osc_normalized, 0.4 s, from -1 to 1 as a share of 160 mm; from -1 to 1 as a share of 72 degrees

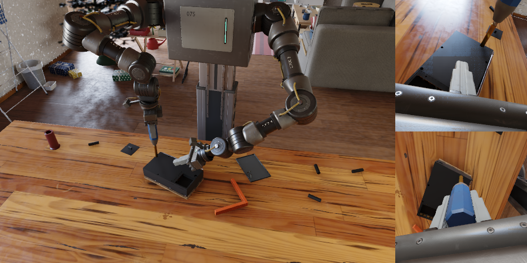R 426 -146 196, 0 0 -100, -91 -41 0, 34. L 470 -37 94, 7 -86 -50, -100 -9 0, 0. Base. Camera 1225 274 892, -75 -22 -62, -27 96 -2

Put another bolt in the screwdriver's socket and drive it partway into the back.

[0.002, 0.002, -0.001, 0.000, 0.000, 0.000, 1.00, 0.007, -0.076, -0.082, 0.000, 0.000, 0.000, 0.98, 0.000, 0.000, 0.000]
